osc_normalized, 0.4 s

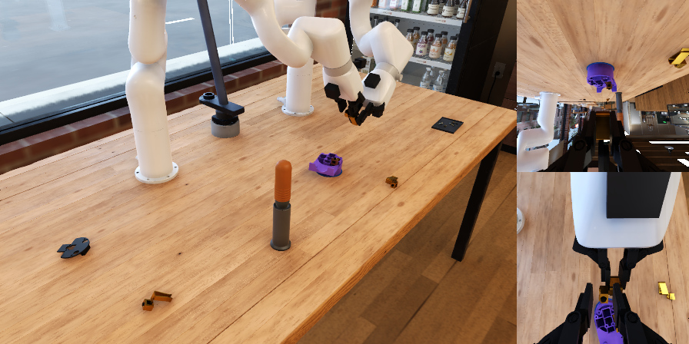R 405 117 180, -1 49 -87, 100 0 -1, 27. L 424 155 142, 0 -81 -59, 100 0 0, 17. Camera 1011 -902 645, -59 62 -51, 73 69 0

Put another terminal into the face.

[-0.001, 0.013, -0.013, 0.000, 0.000, 0.000, 1.00, 0.000, 0.000, 0.000, 0.000, 0.000, 0.000, 1.00]
